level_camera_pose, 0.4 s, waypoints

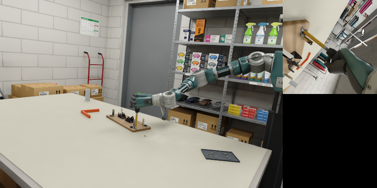R -33 270 1215, -66 12 74, -73 11 -67, 0, tips 35 64 103, 20 38 67, 6 36 67, -9 33 63, -22 32 60. Base. Camera 420, 2 18 98, 100 -9 0
R492567554434512574427511433000t500500500i500500500m500500500r500500500l500500500 B500500500

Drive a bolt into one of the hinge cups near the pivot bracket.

R492569554434512574427511433000t499501499i501509490m499508493r499510491l500509489
